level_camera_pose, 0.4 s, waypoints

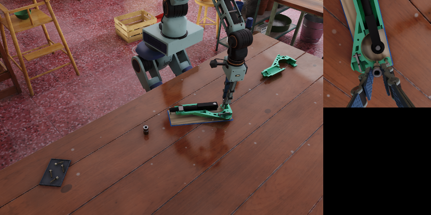R 284 784 924, 0 100 3, -14 -3 99, 20. Base. Camera 880, 0 68 74, 100 0 0
R571696481500600503486497599020 B500500500

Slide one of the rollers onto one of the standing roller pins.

R571697481500600503486497599000
